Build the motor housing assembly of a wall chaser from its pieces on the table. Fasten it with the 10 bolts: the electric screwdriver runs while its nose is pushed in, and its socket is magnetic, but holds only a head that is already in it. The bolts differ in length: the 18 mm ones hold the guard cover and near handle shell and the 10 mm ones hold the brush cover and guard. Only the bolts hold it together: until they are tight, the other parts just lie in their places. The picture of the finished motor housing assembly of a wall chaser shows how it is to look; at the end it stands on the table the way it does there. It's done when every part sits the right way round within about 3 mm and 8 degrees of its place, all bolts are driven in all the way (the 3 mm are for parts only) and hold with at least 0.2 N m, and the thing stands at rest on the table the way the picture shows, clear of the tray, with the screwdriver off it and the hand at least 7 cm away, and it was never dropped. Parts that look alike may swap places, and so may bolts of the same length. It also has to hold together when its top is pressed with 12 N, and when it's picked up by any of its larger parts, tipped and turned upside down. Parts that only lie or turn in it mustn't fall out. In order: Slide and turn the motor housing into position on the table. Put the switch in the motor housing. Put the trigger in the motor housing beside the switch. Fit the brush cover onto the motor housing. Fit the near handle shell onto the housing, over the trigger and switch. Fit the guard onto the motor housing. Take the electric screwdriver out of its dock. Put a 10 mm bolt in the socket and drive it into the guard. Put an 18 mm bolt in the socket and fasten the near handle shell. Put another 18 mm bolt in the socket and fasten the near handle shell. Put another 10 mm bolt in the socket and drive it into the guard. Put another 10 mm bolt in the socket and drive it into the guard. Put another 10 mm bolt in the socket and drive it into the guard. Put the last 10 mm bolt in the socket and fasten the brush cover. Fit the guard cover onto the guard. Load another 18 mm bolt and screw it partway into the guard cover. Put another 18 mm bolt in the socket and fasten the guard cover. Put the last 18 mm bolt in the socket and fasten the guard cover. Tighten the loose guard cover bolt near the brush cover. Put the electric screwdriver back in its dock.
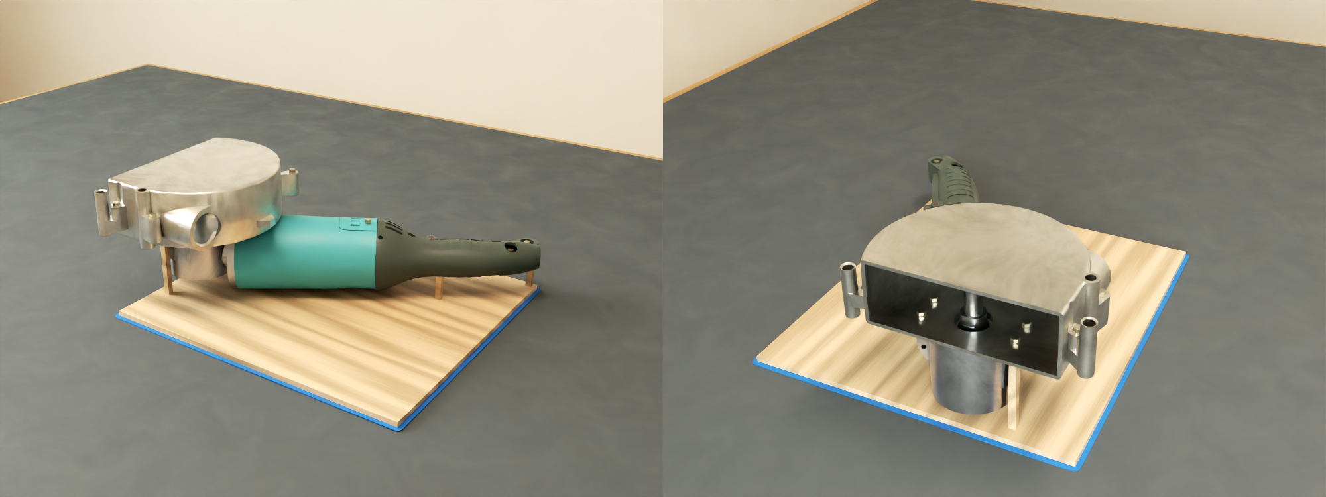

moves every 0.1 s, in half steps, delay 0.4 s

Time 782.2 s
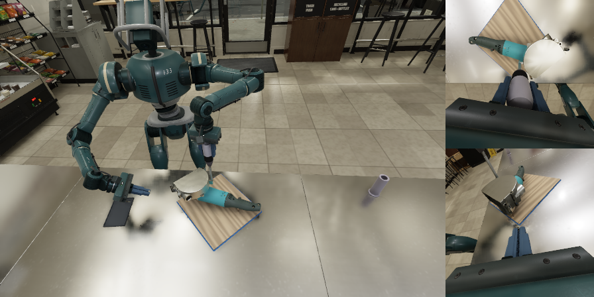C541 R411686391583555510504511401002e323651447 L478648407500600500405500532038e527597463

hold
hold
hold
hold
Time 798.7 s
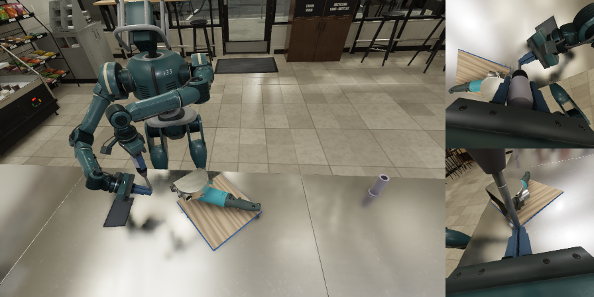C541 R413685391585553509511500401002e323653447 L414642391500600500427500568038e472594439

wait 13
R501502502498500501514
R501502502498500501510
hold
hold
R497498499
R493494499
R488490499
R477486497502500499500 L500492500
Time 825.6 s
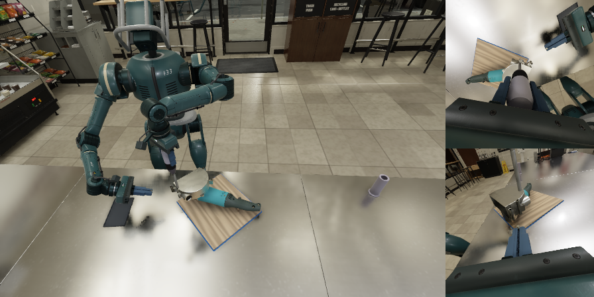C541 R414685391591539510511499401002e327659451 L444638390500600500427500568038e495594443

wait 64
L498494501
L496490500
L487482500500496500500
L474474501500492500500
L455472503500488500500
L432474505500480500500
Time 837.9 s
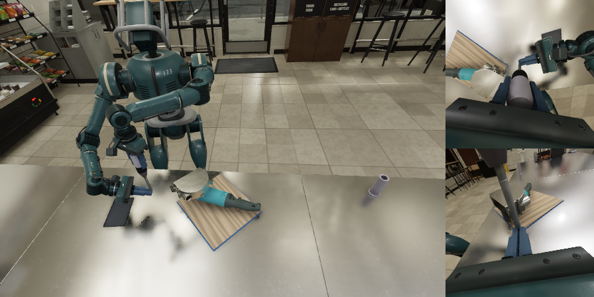C541 R414685391591539510511499401002e327659451 L414642391499600500411499546038e472595439

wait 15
R500500500500500500514
R500500500500500500510
hold
hold
hold
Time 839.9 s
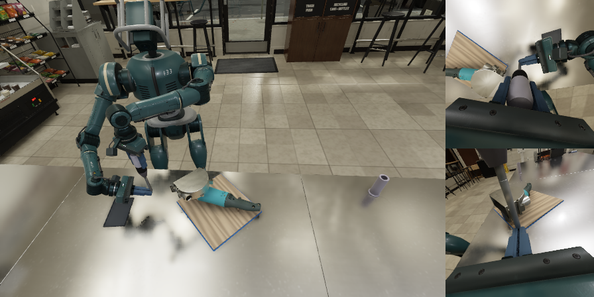C541 R414685391591539510511499401002e327659451 L414642391499600500411499546038e472595439

R494498501
R485496500
R473490499 L500494500
R463484497 L500488500
R459480497 L500480500
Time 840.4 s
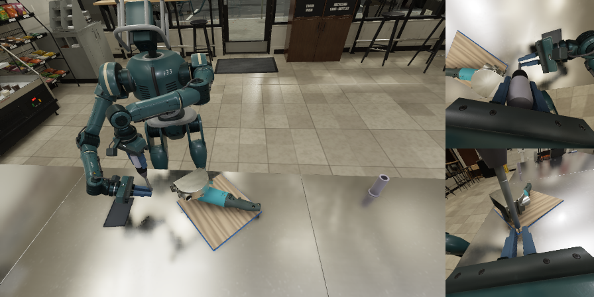C541 R414685391591539510511499401012e327659451 L414643391499600500411499546038e472595439

R457480498 L501472502
R466486498 L511468504
R475490498 L522468505
R488494499 L541472512
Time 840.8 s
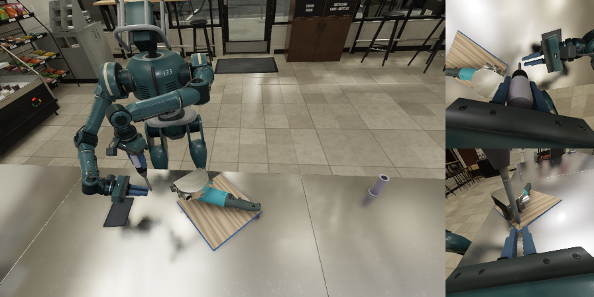C541 R409684390591540510511499401012e324658452 L414642391499600500411499546038e472595439

L555480519
L565494523
L570508523
L560520521
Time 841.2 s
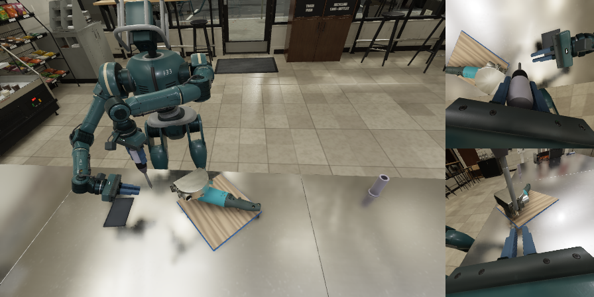C541 R401680390591539510511499401012e320656453 L416636392499600500411499546038e474592440

L545530517
L525532511
L511528504
L503520501
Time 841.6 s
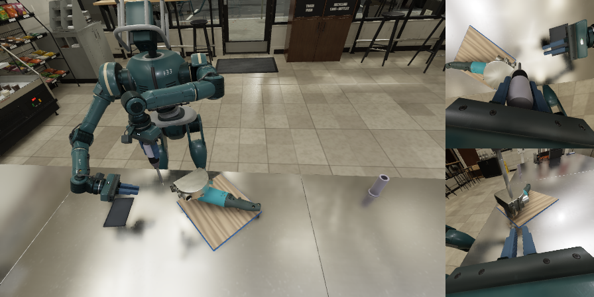C541 R401680390591539510511499401012e320655453 L429635396499600500411499546038e488591442

L503512501
hold
hold
L498498501
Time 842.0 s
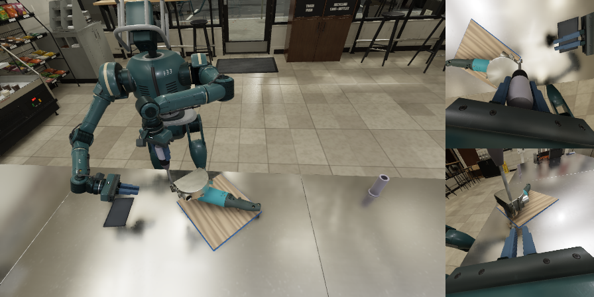C541 R401680390591539510511499401012e320655453 L436641398499600500411499546038e496595443

hold
hold
hold
hold
hold
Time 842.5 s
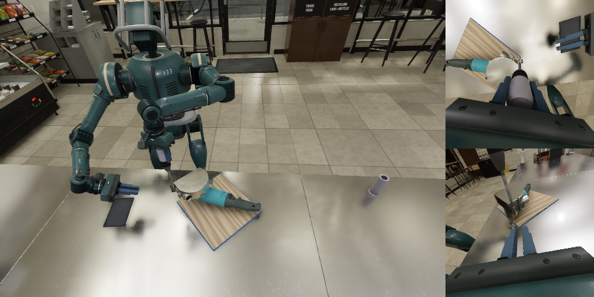C541 R401680390591539510511499401012e320655452 L436643398499600500411499546038e496596443

hold
hold
hold
hold
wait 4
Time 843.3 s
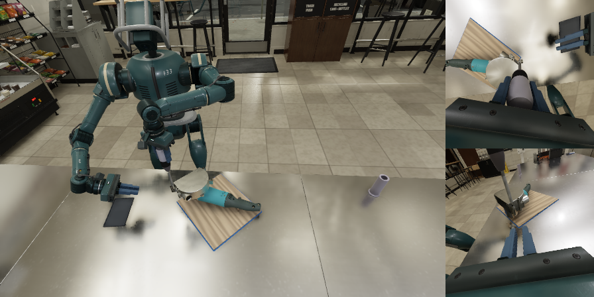C541 R401680390591539510511499401012e320655452 L436643399499600500411499546038e496596443

hold
hold
hold
hold
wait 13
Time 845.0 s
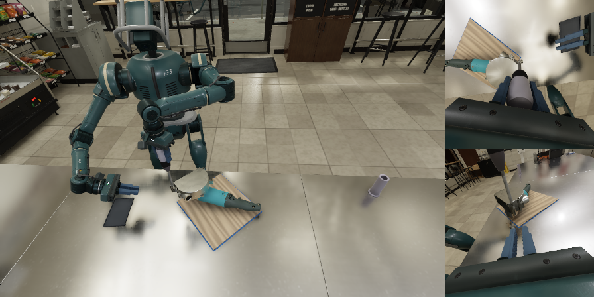C541 R401680390591539510511499401012e320655452 L436643399499600500411499546038e496596443

hold
hold
hold
hold
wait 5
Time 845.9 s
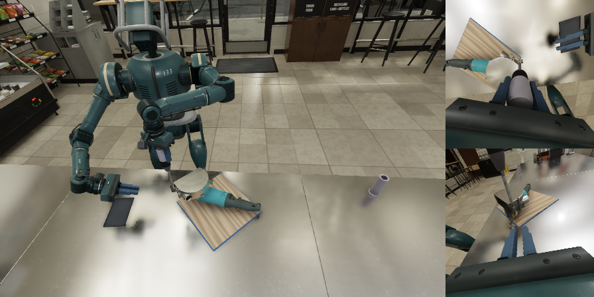C541 R401680390591539510511499401012e320655452 L436643399499600500411499546038e496596443

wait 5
L502498499
L504500498
L504502498
L502502499
L500502500
